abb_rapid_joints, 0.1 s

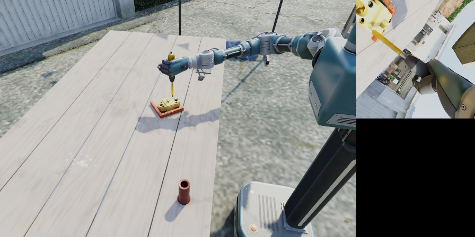R joints 46 58 -58 96 -10 -16 -14, 704 -257 970, 94 -34 -7, 33 94 -12, 0, tips 11 46 121, 17 52 124, 6 39 72, -10 40 71, -22 38 68. Torso joints 670. Base. Camera 422 677 1538, 15 -71 -69, -98 -20 -1
MoveAbsJ [46.1,57.6,-57.6,96.4,-10.0,-15.8,-14.1], vmax, fine, tool0;
g_MoveTo 0.0;
Set_thumb [11.3,46.4,121.5];
Set_index [17.0,52.4,124.1];
Set_middle [6.4,39.3,72.2];
Set_ring [-10.0,39.7,70.9];
Set_little [-22.5,37.8,68.4];
Set_torso [669.8];
Set_base [0.0,0.0,0.0];

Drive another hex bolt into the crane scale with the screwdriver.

MoveAbsJ [44.6,57.0,-56.6,96.1,-11.1,-16.0,-13.9], vmax, fine, tool0;
g_MoveTo 0.3;
Set_thumb [18.9,72.9,106.8];
Set_index [22.9,24.9,107.7];
Set_middle [6.7,39.6,68.7];
Set_ring [-10.4,40.1,66.8];
Set_little [-20.9,39.2,59.7];
Set_base [0.1,0.0,0.0];
